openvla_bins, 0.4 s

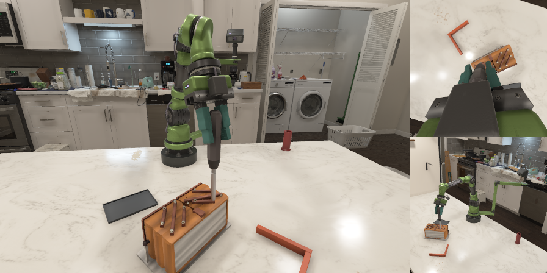R 24 -1 420, 18 98 4, -84 17 -51, 33. Camera 417, 0 -94 -33

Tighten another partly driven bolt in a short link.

128 125 128 128 128 128 62
